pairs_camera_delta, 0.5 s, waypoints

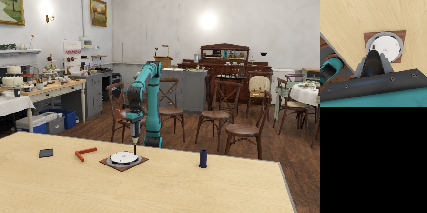R -142 148 1574, -2 97 23, -50 19 -84, 38. Base. Camera 671, 2 -97 -23

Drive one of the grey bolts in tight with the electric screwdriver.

position x=+0 y=+8 z=+2 rotation rx=-0.1 ry=+0.0 rz=-0.1 grip=-10
